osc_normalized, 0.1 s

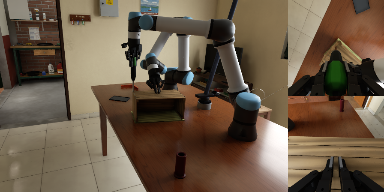R 404 23 182, 13 76 -64, 98 -17 0, 10. L 541 -59 348, 2 -3 -100, -87 -50 0, 33. Camera 963 1176 561, -36 -88 -31, -93 37 2

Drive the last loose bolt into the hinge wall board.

[0.000, 0.000, 0.000, 0.000, 0.000, 0.000, 0.76, 0.000, 0.000, 0.000, 0.000, 0.000, 0.000, 0.44]
